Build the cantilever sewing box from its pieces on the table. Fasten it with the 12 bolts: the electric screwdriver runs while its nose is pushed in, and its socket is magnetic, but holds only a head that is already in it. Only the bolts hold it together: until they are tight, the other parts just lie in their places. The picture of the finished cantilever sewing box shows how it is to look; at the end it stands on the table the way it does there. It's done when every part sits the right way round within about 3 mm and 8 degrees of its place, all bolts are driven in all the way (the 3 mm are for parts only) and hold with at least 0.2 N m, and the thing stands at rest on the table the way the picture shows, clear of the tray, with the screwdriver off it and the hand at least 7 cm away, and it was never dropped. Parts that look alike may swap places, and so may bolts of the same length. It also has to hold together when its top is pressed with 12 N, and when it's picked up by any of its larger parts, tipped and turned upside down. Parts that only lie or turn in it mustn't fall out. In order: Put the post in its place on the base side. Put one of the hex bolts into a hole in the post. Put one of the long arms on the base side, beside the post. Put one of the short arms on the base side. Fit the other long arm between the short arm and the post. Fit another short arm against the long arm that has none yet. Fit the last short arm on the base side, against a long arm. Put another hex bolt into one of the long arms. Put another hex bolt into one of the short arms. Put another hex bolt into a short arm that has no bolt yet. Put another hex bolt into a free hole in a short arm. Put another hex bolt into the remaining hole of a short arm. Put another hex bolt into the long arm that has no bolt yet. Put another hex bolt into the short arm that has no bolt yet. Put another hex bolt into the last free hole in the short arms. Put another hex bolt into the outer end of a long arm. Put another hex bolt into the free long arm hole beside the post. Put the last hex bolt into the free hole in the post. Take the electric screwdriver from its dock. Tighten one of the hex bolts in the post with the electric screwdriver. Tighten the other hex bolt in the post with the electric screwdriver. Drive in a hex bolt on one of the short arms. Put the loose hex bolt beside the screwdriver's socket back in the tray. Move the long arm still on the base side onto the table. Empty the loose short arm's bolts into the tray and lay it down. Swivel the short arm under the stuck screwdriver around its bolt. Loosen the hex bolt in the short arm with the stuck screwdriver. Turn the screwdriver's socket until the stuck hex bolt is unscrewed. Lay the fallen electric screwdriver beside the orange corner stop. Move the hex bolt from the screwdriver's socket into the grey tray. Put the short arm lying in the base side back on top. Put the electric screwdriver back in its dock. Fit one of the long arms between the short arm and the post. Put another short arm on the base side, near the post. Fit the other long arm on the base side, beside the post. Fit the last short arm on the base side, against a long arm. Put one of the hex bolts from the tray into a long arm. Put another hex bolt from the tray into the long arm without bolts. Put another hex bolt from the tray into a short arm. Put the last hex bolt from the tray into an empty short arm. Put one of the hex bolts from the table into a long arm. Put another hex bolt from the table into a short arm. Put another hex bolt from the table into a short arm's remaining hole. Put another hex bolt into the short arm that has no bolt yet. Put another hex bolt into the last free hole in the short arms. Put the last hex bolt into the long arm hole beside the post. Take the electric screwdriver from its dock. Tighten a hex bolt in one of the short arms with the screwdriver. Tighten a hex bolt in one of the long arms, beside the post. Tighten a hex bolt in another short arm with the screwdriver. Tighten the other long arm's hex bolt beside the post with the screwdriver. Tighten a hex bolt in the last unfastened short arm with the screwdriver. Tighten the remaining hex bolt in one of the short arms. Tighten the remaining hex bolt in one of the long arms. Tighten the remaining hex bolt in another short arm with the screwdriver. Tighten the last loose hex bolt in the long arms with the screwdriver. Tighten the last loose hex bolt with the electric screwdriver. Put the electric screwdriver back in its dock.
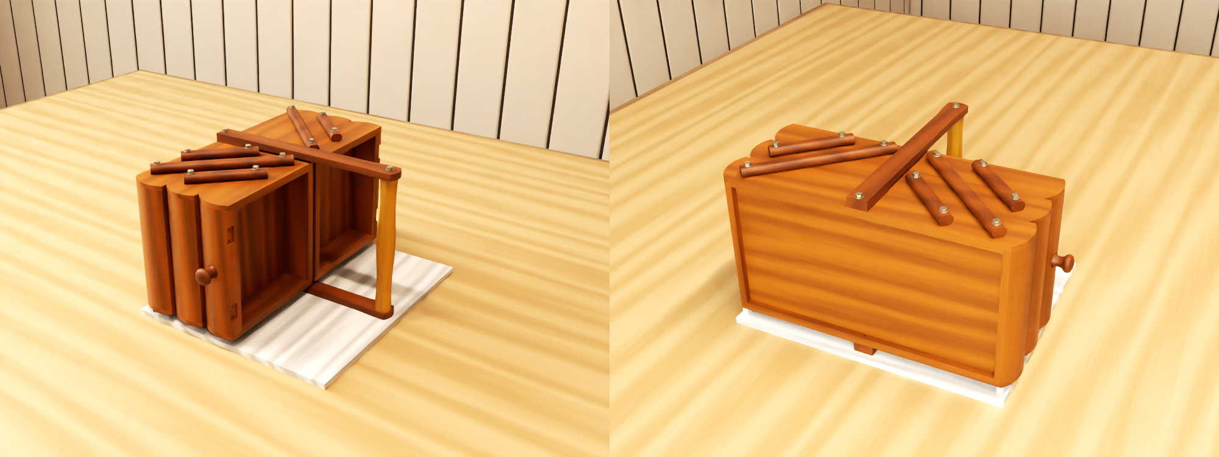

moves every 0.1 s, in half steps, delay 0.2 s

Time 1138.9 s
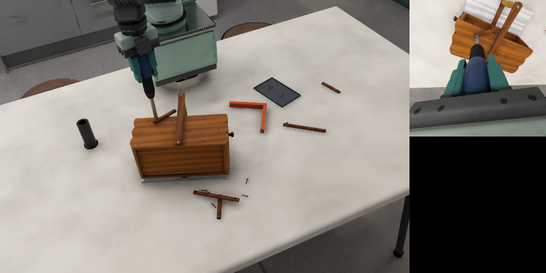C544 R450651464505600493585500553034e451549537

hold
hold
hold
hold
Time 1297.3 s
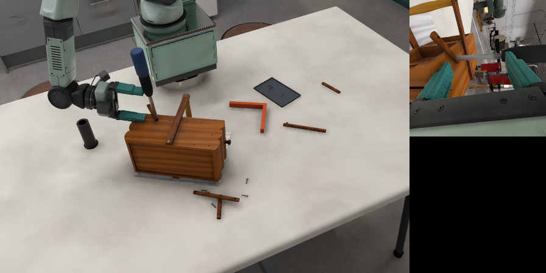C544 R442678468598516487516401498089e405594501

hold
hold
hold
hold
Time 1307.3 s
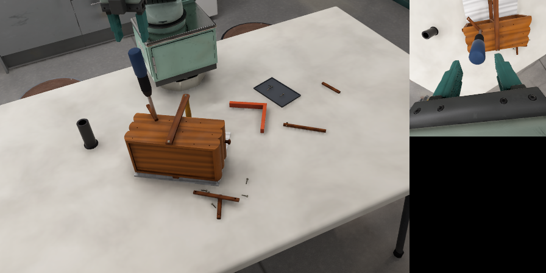C544 R445624468501600499598499483056e451546547

R499510499500500497500
R497524497500500494500
R496536498502500493500
R497542497502500493500
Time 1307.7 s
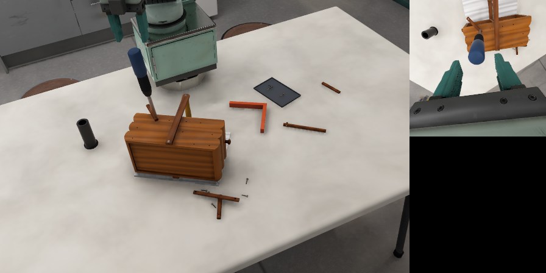C544 R445626468502600499598498483056e451546546

R497544497500500494500
R500546500
R503546500
R504546502
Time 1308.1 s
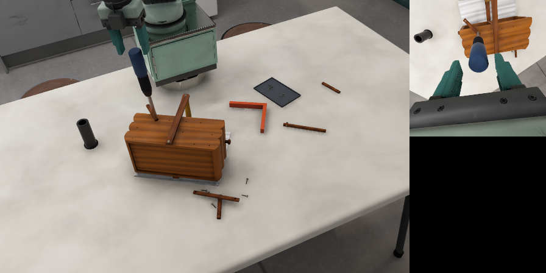C544 R444635467507600500598494482056e450547542

R504546502
R503544500
R503538500
R501528501
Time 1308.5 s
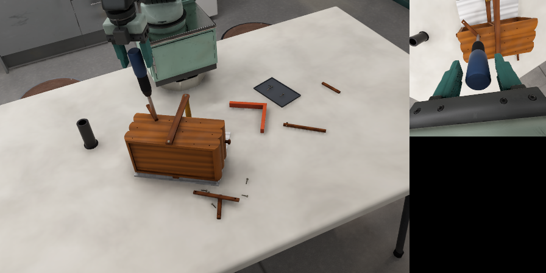C544 R445646468507600500598494483056e450549538

R501518501
R500506500
hold
hold
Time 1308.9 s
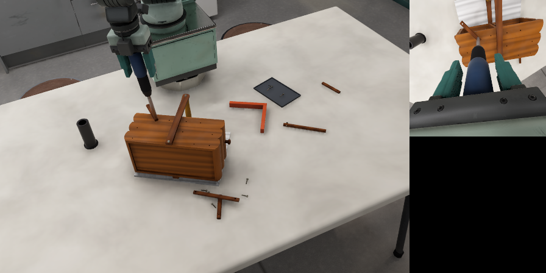C544 R445651468507600500598494483056e451549536

hold
hold
hold
hold
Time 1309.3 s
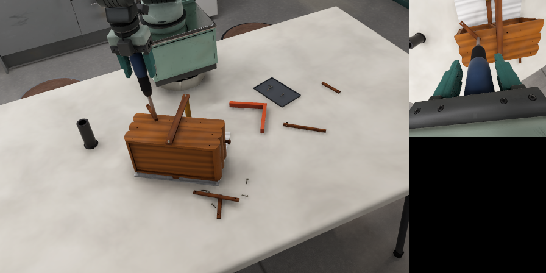C544 R445651468507600500598494483056e451549536

hold
hold
hold
hold
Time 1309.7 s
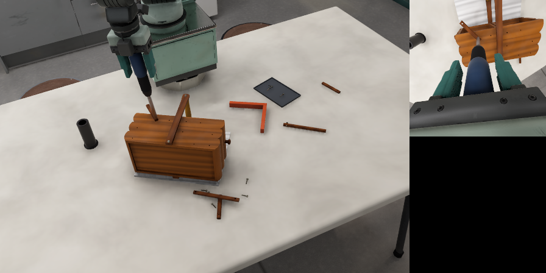C544 R445651468507600500598494483056e451549536

hold
hold
hold
hold
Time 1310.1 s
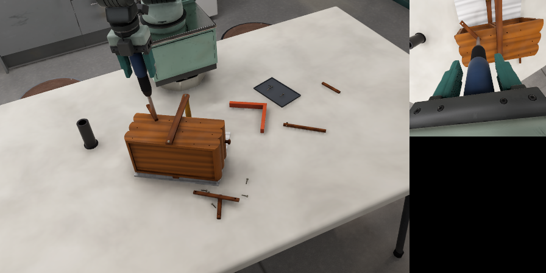C544 R445651468507600500598494483056e451549536

hold
R500502500
R500504500
R500504500
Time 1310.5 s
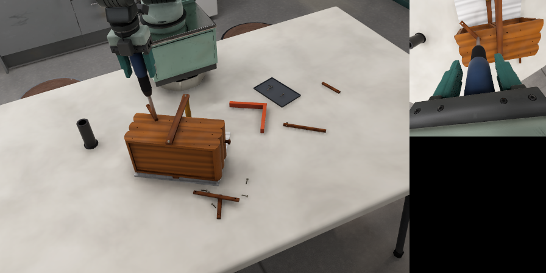C544 R445651468507600500598494483056e451549536

R500504500
R503504500
R503504500
R500504500
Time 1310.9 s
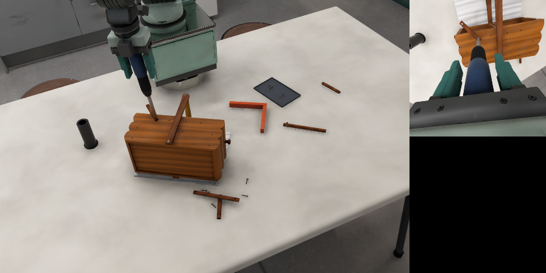C544 R445652468507600500598494483056e451550536

R500504500
R500504500
R500504500
R500504500
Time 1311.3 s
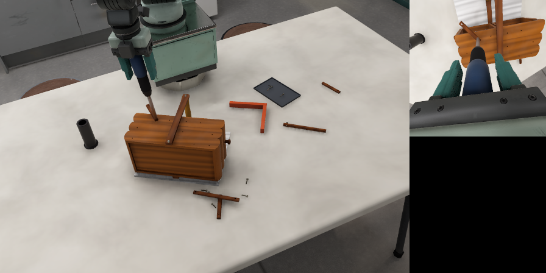C544 R446653468507600500598494483056e451550535

R500500500
hold
hold
hold
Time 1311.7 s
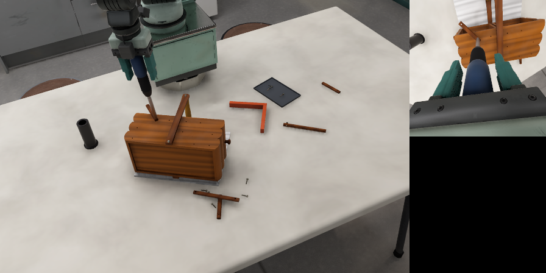C544 R446653468507600500598494483056e451550535

hold
hold
R500500500500500500483
hold
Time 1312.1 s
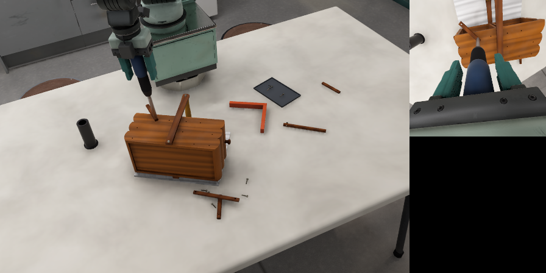C544 R446653468507600500598494483056e451550535

hold
hold
hold
hold
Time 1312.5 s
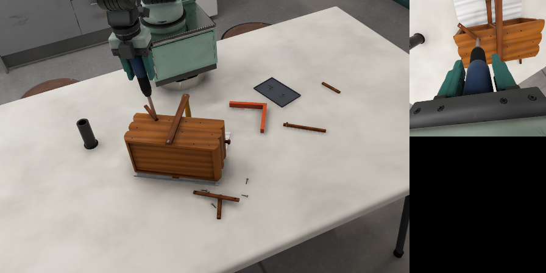C544 R446653468507600500598494483039e451550535

R500500500500500500461
hold
hold
hold
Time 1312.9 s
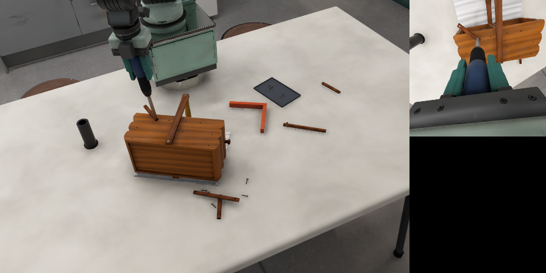C544 R446653468507600500598494483034e451550535

hold
hold
hold
hold
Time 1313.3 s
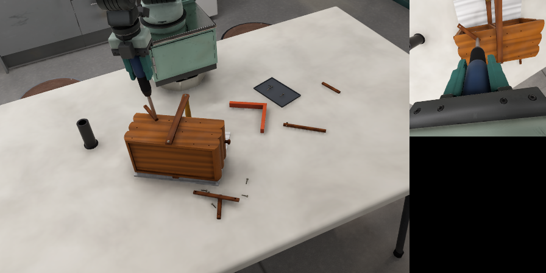C544 R446653468506600501598494483034e451550535

hold
hold
hold
hold
